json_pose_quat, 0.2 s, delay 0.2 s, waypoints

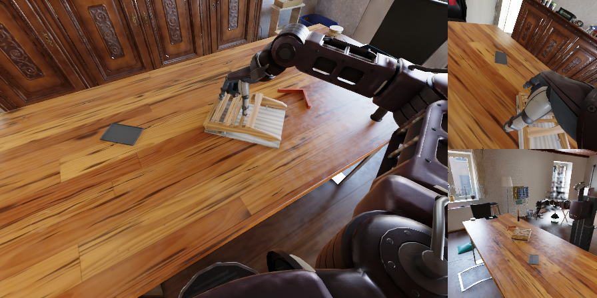R 490 -224 268, -9 22 -97, 93 36 -1, 53, tips 13 -5 104, 13 84 105, 5 37 63, -8 34 55, -17 33 50. Base. Head -24 53. Camera 118 -34 621, 55 -24 -80, -41 -91 0
{"arm": {"position": [0.490, -0.224, 0.268], "rotation": [0.102, -0.563, -0.817, -0.064], "gripper": 0.053, "thumb": [0.013, -0.005, 0.104], "index": [0.013, 0.084, 0.105], "middle": [0.005, 0.037, 0.063], "ring": [-0.008, 0.034, 0.055], "little": [-0.017, 0.033, 0.050]}, "base": [0.000, 0.000, 0.000], "head": [-0.419, 0.926]}

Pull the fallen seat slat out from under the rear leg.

{"arm": {"position": [0.491, -0.224, 0.268], "rotation": [0.103, -0.562, -0.819, -0.063], "gripper": 0.055, "thumb": [0.012, -0.008, 0.104], "index": [0.013, 0.087, 0.105], "little": [-0.017, 0.033, 0.049]}, "base": [0.000, 0.001, -0.001]}
